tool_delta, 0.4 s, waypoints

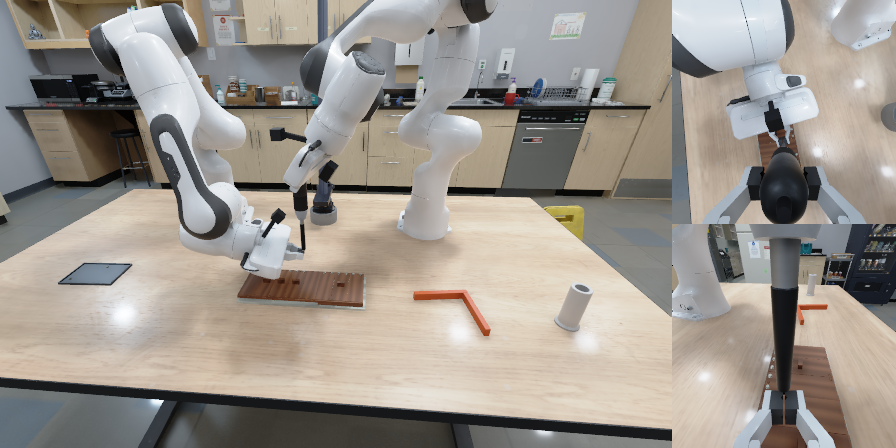R -98 431 671, 97 23 0, 0 0 -100, 2. L -83 243 670, -51 85 15, 28 0 96, 33. Camera 532, -1 46 89, 100 1 0

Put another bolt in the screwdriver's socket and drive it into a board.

R500500500500500500498 L500499500502500497468
